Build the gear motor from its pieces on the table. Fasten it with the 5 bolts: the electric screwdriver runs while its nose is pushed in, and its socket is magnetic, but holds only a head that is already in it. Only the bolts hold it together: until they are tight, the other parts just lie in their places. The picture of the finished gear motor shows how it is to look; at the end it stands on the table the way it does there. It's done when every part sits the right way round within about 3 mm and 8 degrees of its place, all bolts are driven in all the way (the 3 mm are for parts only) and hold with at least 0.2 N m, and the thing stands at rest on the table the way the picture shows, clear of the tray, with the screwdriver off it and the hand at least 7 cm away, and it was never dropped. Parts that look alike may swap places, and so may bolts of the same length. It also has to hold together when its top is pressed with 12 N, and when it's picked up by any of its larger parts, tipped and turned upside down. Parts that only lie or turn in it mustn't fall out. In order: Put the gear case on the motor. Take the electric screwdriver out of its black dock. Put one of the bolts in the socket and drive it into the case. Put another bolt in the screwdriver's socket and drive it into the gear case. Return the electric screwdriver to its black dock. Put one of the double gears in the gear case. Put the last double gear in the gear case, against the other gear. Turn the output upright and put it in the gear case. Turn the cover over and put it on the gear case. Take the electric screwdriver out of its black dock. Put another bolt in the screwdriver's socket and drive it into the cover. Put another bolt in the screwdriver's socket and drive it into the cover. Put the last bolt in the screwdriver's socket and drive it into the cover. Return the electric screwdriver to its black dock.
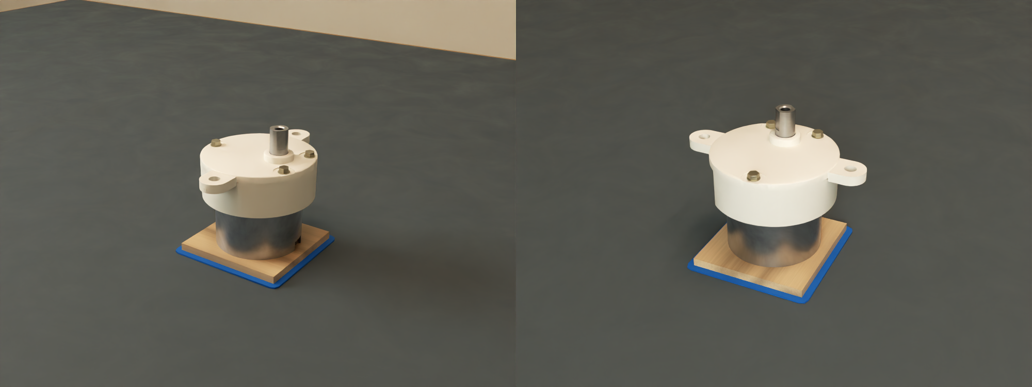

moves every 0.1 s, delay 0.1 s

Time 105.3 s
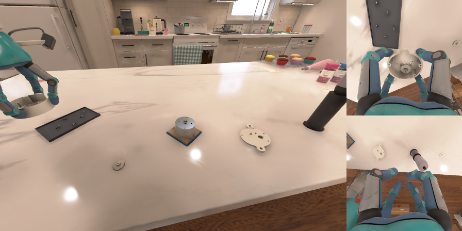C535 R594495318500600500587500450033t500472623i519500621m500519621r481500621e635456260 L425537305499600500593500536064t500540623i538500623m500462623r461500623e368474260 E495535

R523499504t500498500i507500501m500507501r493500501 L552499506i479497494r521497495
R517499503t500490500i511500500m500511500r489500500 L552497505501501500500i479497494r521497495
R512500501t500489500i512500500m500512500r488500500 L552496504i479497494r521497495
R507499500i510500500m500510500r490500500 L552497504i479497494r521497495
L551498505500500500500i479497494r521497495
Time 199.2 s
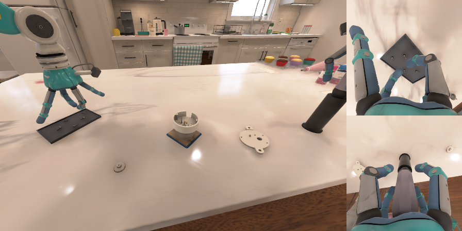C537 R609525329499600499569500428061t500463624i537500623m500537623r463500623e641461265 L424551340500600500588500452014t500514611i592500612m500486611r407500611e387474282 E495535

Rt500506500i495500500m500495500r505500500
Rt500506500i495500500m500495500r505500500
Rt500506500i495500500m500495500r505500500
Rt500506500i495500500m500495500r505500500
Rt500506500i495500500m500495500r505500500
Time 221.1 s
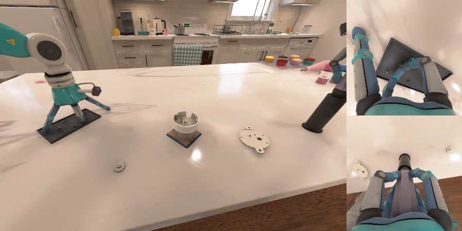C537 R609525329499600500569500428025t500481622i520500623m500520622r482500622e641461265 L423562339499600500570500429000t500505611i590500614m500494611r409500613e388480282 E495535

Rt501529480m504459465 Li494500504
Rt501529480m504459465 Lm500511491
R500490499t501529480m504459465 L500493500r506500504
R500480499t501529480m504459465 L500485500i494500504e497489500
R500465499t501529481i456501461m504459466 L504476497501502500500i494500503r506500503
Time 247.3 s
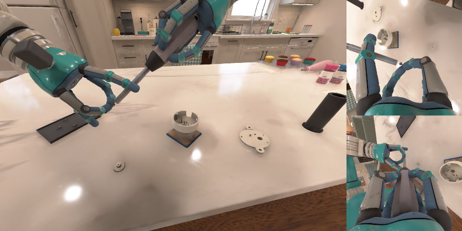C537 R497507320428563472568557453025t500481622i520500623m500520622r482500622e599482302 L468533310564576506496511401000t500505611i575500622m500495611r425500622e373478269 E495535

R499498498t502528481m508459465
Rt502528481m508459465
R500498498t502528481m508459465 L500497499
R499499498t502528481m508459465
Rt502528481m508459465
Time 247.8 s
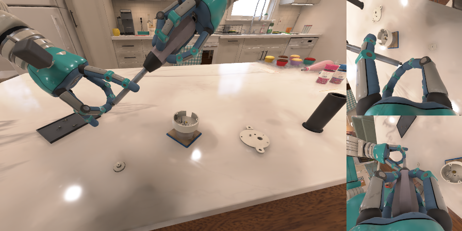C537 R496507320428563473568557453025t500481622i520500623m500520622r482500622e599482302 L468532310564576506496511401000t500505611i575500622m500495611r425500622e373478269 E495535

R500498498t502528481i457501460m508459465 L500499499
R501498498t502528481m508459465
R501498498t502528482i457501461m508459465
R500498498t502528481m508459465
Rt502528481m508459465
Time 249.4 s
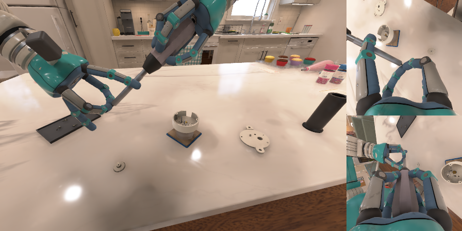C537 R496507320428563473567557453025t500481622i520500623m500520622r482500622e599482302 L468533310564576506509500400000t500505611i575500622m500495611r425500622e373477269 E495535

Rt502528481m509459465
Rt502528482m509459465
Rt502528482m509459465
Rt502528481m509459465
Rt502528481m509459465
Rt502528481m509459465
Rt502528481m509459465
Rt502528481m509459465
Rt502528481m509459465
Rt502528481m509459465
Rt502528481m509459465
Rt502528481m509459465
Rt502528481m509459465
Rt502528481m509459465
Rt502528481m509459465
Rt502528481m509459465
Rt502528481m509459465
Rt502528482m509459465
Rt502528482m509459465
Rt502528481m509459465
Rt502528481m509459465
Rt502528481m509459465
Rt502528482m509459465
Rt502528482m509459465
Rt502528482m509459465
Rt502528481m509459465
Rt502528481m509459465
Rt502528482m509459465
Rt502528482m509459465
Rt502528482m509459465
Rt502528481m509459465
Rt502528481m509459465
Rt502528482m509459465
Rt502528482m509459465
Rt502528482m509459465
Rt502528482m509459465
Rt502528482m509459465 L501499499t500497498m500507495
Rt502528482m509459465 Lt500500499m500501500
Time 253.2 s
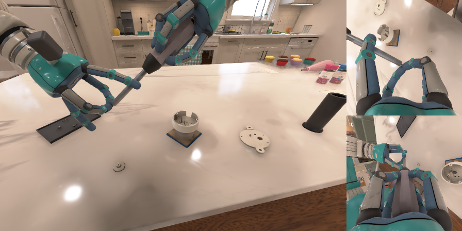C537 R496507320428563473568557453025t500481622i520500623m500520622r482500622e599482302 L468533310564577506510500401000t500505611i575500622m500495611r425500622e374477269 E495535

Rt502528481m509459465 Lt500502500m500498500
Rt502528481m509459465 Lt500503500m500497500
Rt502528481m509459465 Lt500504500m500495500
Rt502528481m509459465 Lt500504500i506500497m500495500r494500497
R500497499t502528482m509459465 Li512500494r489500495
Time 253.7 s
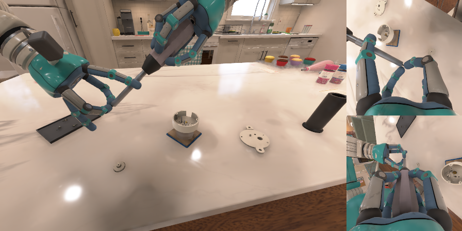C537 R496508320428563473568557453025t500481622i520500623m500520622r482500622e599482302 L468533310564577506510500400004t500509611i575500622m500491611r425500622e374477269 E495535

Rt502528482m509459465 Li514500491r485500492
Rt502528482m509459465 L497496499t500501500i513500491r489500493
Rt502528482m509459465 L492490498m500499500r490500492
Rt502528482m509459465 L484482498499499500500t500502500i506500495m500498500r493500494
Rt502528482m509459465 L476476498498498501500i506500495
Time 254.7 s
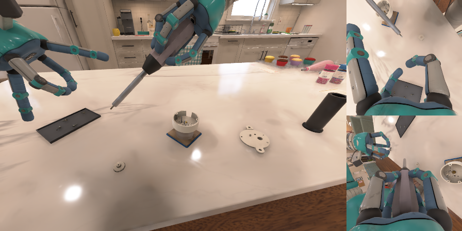C537 R496507320429565473569556454025t500481623i520500623m500520622r482500622e599482302 L448525313551586505536484408013t500513611i595500609m500486611r403500608e367467262 E495535

R510490499503502486500t502529482m509459465r535501471 L467508512486473515500
R511488499504502484500t502529481m509459465 L467508511488473515500e505489506
R511489498505502483500t502529481m509459465 L468508512490472515500
R511489498505502483500t502529481m509459465 L468508512491471515500
R512491498505502483500t502529481m509459465 L468509512492471515500
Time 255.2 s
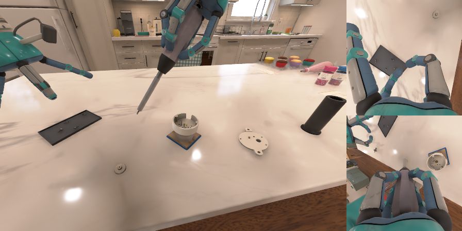C535 R500512317449584481580539455025t500482623i520500623m500520622r482500622e595475302 L427539317524597502581482444013t500513611i596500609m500486611r404500608e368470263 E495535

R512488499505503483500t502529481i457501460m509459465 L469512512495473514500
R511488498505503482500t502529481m509459465 L471520509497475513500
R510489498506502483500t502529481m509459465 L478527506498481510500
R510490498506503483500t502529481m509459465 L487531503499489506500
R511491498506503483500t502529481m509459465 L495529501500495503500
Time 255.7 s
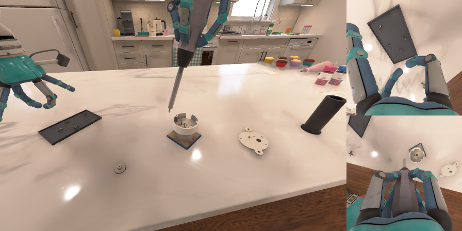C535 R507507318477597492587516453025t500482623i520500623m500520622r482500622e589462304 L412550323501600499599499485013t500513611i596500609m500486611r404500608e371472267 E495535

R510493498506503484500t502529481m509459465 L499523500
R508500498505502488500t502529481m508459465 L499514499
R505510499503501492500t502529481m508459465 L500506499500500500500
R503513499t502529481m508459465 Le501497502
R501511499500500499500t502529481m508459465
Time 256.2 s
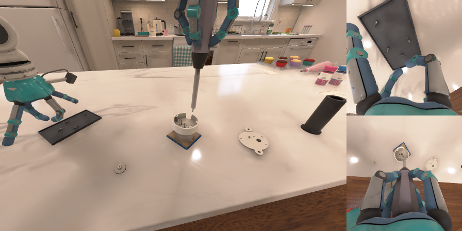C535 R511509318500600501587501450025t500481623i520500623m500520622r482500622e583455304 L411559323500600499599500488013t500513611i596500609m500486611r404500608e373478269 E495535

R500507499t502529481m508459465
R499503499t502529481m508459465
R500503498t502529481m508459465
R501502499t502529481m508459465
R500501499t502529481m508459465
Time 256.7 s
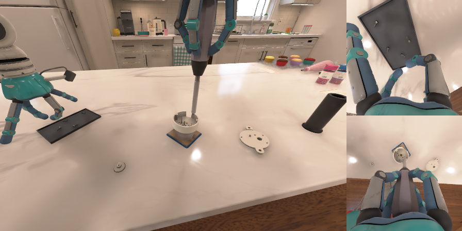C537 R513506320500600500587500450025t500481623i520500623m500520622r482500622e585451306 L413551325500600499599500488013t500513611i596500609m500486611r404500608e375469271 E495535

R500499499t502529481m508459465
Rt502529481m508459465
Rt502529481m508459465
Rt502529481m508459465
Rt502529481m508459465
Rt502529481m508459465
Rt502529481m508459465
Rt502529481m508459465
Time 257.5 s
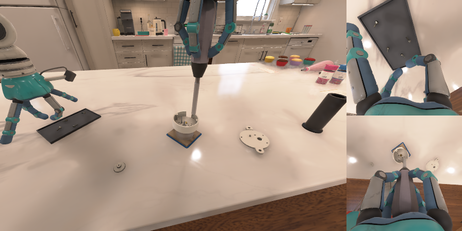C537 R513507320500600500587501450025t500481623i520500623m500520622r482500622e585451306 L413551325500600499599500488013t500513611i596500609m500486611r404500608e375469271 E495535

Rt502529481m508459465
Rt502529481m508459465
Rt502529481m508459465
Rt502529481m508459465
Rt502529481m508459465
Rt502529481m508459465
Rt502529481m508459465
Rt502529481m508459465
Rt502529481m508459465
Rt502529481m508459465
Rt502529481m508459465r535501471
Rt502529481m508459465r535501471
Rt502529481m508459465r535501471
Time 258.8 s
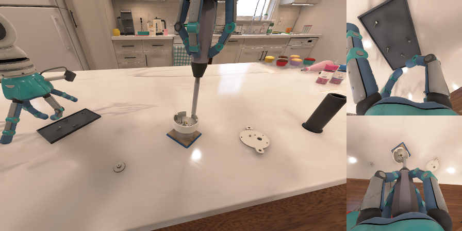C537 R513507320500600500587501450025t500481623i520500623m500520622r482500622e585451306 L413551325500600499599500488013t500513611i596500609m500486611r404500608e375469271 E495535

Rt502529481m508459465
Rt502529481m508459465r535501471
Rt502529481m508459465r535501471
Rt502529481m508459465r535501471
Rt502529481m508459465r535501471
Rt502529481m508459465r535501471
Rt502529481m508459465r535501471
Rt502529481m508459465r535501471
Rt502529481m508459465r535501471
Rt502529481m508459465r535501471
Rt502529481m508459465r535501471
Rt502529481m508459465r535501471
Rt502529481m508459465r535501471
Rt502529481m508459465r535501471
Rt502529481m508459465r535501471
Rt502529481m508459465r535501471
Rt502529481m508459465r535501471
Rt502529481m508459465r535501471
Rt502529481m508459465r535501471
Rt502529481m508459465r535501471
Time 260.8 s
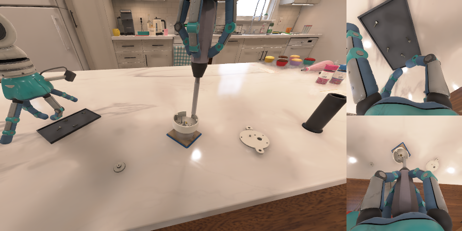C537 R513507320500600500587501450025t500481623i520500623m500520622r482500622e585451306 L413551325500600499599500488013t500513611i596500609m500486611r404500608e375469271 E495535

Rt502529481m508459465r535501471
Rt502529481m508459465r535501471
Rt502529481i457501461m508459465r535501471
Rt502529481m508459465r535501471
Rt502529481m508459465r535501471
Rt502529481m508459465r535501471
Rt502529481m508459465r535501471
Rt502529481m508459465r535501471
Rt502529481m508459465r535501471
Rt502529481m508459465r535501471
Rt502529481m508459465r535501471
Rt502529481m508459465r535501471
Rt502529481m508459465r535501471
Rt502529481m508459465r535501471
Rt502529481m508459466r535501471
Rt502529481m508459466r535501471
Rt502529480m508459465r535501471
Rt502529481m508459465r535501471
Rt502529481m508459465r535501471
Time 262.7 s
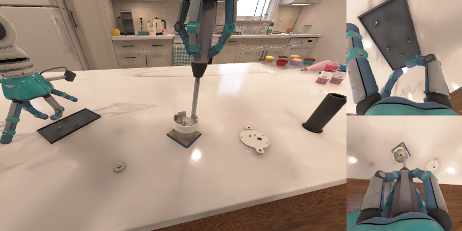C537 R513507320500600500587501450025t500481623i520500623m500520622r482500622e585451306 L413551325500600499599500488013t500513611i596500609m500486611r404500608e375469271 E495535

Rt502529480m508459465r535501471
Rt502529480m508459465r535501471
Rt502529480m508459465r535501471
Rt502529480m508459465r535501471
Rt502529480m508459465r535501471
Rt502529480m508459465r535501471
Rt502529480m508459465r535501471
Rt502529480m508459465r535501471
Rt502529480m508459465r535501471
Rt502529480m508459465r535501471
Rt502529480m508459465r535501471
Rt502529480m508459465r535501471
Rt502529480m508459465r535501471
Rt502529480m508459465r535501471
R500501498501500500500t502529480m508459465r535501471
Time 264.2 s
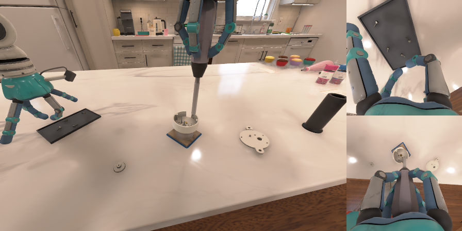C537 R513507320500600500587501450025t500482623i520500623m500520622r482500622e585451306 L413551325500600499599500488013t500513611i596500609m500486611r404500608e375469271 E495535

R500505498t502529480m508459465r535501471
R500508498501500500500t502529480m508459465r535501471
R500509498t502529480m508459465r535501471
R500506498t502529480m508459465r535501471
R500502499t502529480m508459465r535501471
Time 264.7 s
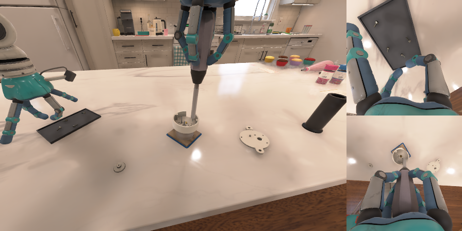C537 R513511319500600502587501450025t500482623i520500623m500520622r482500622e585453306 L413551325500600499599500488013t500513611i596500609m500486611r404500608e375469271 E495535

R500500499t502529480m508459465r535501471
Rt502529480m508459465r535501471
R500498499t502529480m508459465r535501471
Rt502529480m508459465r535501471
Rt502529480m508459465r535501471
Rt502529480m508459465r535501471
Rt502529480m508459465r535501471
Rt502529480m508459465r535501471
Rt502529480m508459465r535501471
Rt502529480m508459465r535501471
Rt502529480m508459465r535501471
Rt502529480m508459465r535501471
Rt502529480m508459465r535501471
Rt502529480m508459465r535501471
Rt502529480m508459465r535501471
Rt502529480m508459465r535501471
Rt502529480m508459465r535501471
Rt502529480m508459465r535501471
Rt502529480m508459465r535501471
Rt502529480m508459465r535501471
Rt502529480m508459465r535501471
Rt502529480m508459465r535501471
Rt502529480m508459465r535501471
Rt502529480m508459465r535501471
Rt502529480m508459465r535501471
Rt502529480m508459465r535501471
Rt502529480m508459465r535501471
Rt502529480m508459465r535501471
Rt502529480m508459465r535501471
Rt502529480m508459465r535501471
Rt502529480m508459465r535501471
Rt502529480m508459465r535501471
Rt502529480m508459465r535501471
Rt502529480m508459465r535501471
Rt502529480m508459465r535501471
Rt502529480m508459465r535501471
Rt502529480m508459465r535501471
Rt502529480m508459465r535501471
Rt502529480m508459465r535501471
Rt502529480m508459465r535501471
R500498499t502529480m508459465r535501471
R499498499t502529480m508459465r535501471
Rt502529480m508459465r535501471
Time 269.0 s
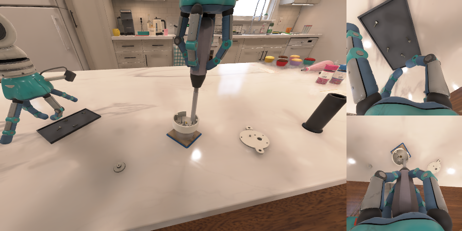C537 R513512319500600502587501450025t500482623i520500623m500520622r482500622e585454307 L413551325500600499599500488013t500513611i596500609m500486611r404500608e375469271 E495535

R500498499t502529480m508459465r535501471
R500498499t502529480m508459465r535501471
R500499499t502529480m508459465r535501471
Rt502529480m508459465r535501471
Rt502529480m508459465r535501471
R500498499t502529480m508459465r535501471
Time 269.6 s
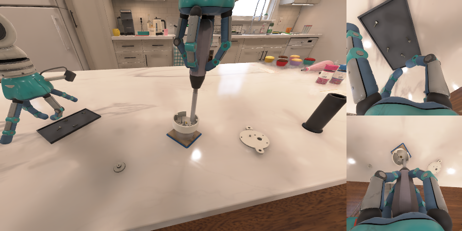C537 R513513319500600502587501450025t500482623i520500623m500520622r482500622e585454307 L413551325500600499599500488013t500513611i596500609m500486611r404500608e375469271 E495535

Rt502529480m508459465r535501471
R500499499t502529480m508459465r535501471
Rt502529480m508459465r535501471
Rt502529480m508459465r535501471
R501498499t502529480m508459465r535501471
R501499499t502529480m508459465r535501471
R500499499t502529480m508459465r535501471
Rt502529480m508459465r535501471
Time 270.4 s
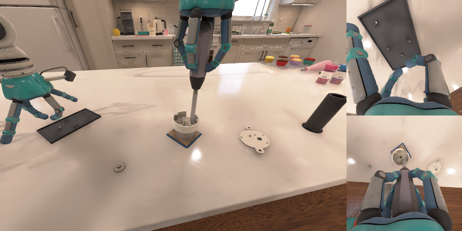C537 R513513319500600502587501450025t500481623i520500623m500520622r482500622e585455307 L413551325500600499599500488013t500513611i596500609m500486611r404500608e375469271 E495535

Rt502529480m508459465r535501471
R500498499t502529480m508459465r535501471
Rt502529480m508459465r535501471
Rt502529480m508459465r535501471
Rt502529480m508459465r535501471
Rt502529480m508459465r535501471
Rt502529480m508459465r535501471
R500499499t502529480m508459465r535501471
R500502499t502529480m508459465r535501471
R500504499t502529480m508459465r535501471
R500505499t502529480m508459465r535501471
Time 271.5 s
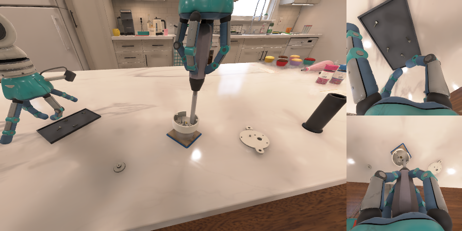C537 R513515319500600502587501450025t500482623i520500623m500520622r482500622e584455307 L413551325500600499599500488013t500513611i596500609m500486611r404500608e375469271 E495535

R500505499t502529480i457501462m508459465r535501471
Rt502529480m508459465r535501471
R501503499t502529480m508459465r535501471 L500498499
Rt502529480m508459465r535501471
Rt502529480m508459465r535501471
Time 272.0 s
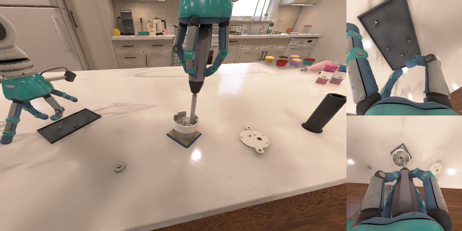C537 R513516320500600502587501450025t500482623i520500623m500520622r482500622e584456307 L413552325500600499599500487013t500513611i596500609m500486611r404500608e375469272 E495535

Rt502529480m508459465r535501471
R501503499t502529480m508459465r535501471
Rt502529480i457501462m508459465r535501471
R500503499t502529480i457501462m508459465r535501471
R500503499t502529480i457501462m508459465r535501471
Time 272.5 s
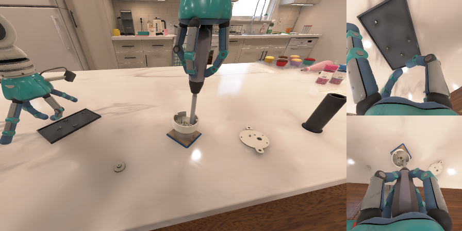C537 R513516320500600502587501450025t500482623i520500623m500520622r482500622e584456307 L413551325500600499599500488013t500513611i596500609m500486611r404500608e375469271 E495535

Rt502529480m508459465r535501471
R501503499t502529480m508459466r535501472
Rt502529480i457501462m508459465r535501471
R501504499t502529480i457501462m508459465r535501471
Rt502529480i457501462m508459465r535501471
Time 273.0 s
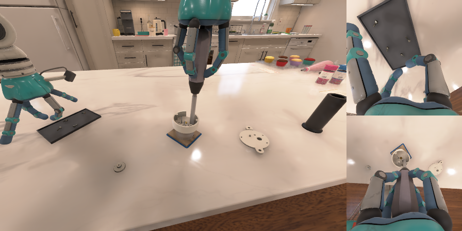C537 R513516320500600502587501450025t500482623i520500623m500520622r482500622e584456307 L413551325500600499599500488013t500513611i596500609m500486611r404500608e375469271 E495535

Rt502529480m508459466r535501472
Rt502529480m508459466r535501472
Rt502529480m508459466r535501472
Rt502529480i457501462m508459465r535501471
Rt502529480i457501462m508459465r535501471
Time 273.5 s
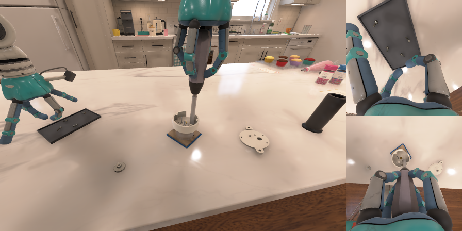C537 R513516320500600502587501450025t500482623i520500623m500520622r482500622e584456307 L413551325500600499599500488013t500513611i596500609m500486611r404500608e375469271 E495535

Rt502529480m508459466r535501472
Rt502529480m508459466r535501472
R500503499t502529480m508459466r535501472
Rt502529480i457501462m508459465r535501471
Rt502529480m508459466r535501472
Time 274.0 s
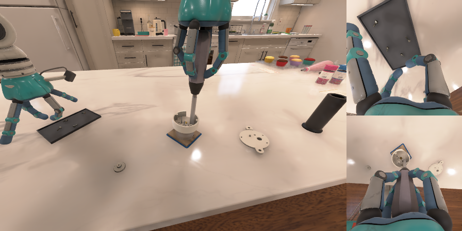C537 R513516320500600502587501450025t500482623i520500623m500520622r482500622e584456307 L413551325500600499599500488013t500513611i596500609m500486611r404500608e375469271 E495535

Rt502529480m508459466r535501472
Rt502529480m508459466r535501472e503521501
Rt502529480m508459466r535501472 Le500500500
R501503499t502529480i458501463m508459466r535501472
Rt500531477i458500464m500459465r540500465
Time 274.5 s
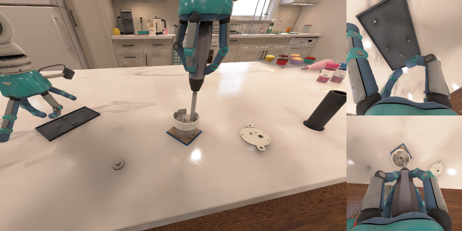C535 R510520312500600502587501450025t500482623i520500623m500520622r482500622e582464300 L411555317500600499599500487013t500513611i596500609m500486611r404500608e372473264 E495535

R501502498
R501502499r540500466
R501503499
hold
R500503499500501500500
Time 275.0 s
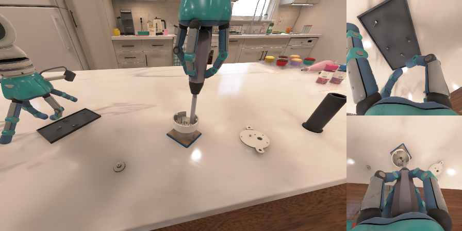C537 R513516320499600502587501451025t500482622i520500623m500520622r482500622e585460307 L413551325500600499599500488013t500513611i596500609m500486611r404500608e375469271 E495535

R500504499
hold
hold
hold
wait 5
Re501512500
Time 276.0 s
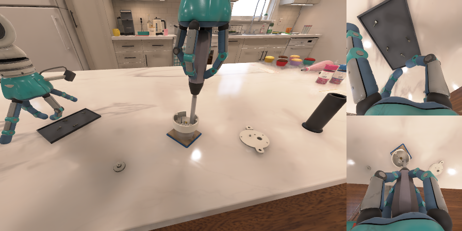C537 R513516320499600502586502450025t500482622i520500623m500520622r482500622e585460308 L413551325500600499599500488013t500513611i596500609m500486611r404500608e375469271 E495535

Le500500500
R501504499e501506500
R501503499
R501500499
R501498499
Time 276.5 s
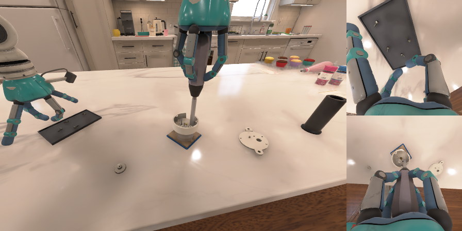C537 R513518320499600502586502450025t500482622i520500623m500520622r482500622e585464308 L413553325500600499599500488013t500513611i596500609m500486611r404500608e375469272 E495535

R501495499
R500494499
R500493499
R500492499
R500493499 L500498499
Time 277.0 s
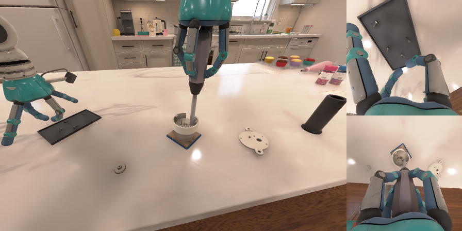C537 R513516319499600502586502450025t500482622i520500623m500520622r482500622e585463307 L413552325500600499599500487013t500513611i596500609m500486611r404500608e375469271 E495535

hold
hold
hold
hold
hold
hold
hold
hold
hold
hold
hold
hold
hold
hold
hold
hold
hold
Rr540500465
hold
hold
hold
hold
hold
hold
hold
hold
hold
hold
hold
hold
hold
hold
hold
hold
hold
hold
hold
hold
hold
hold
hold
hold
hold
Rt500531478
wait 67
Rr540499465
Rr540499465 L500502499
Rr540499465 L499509499501500500500
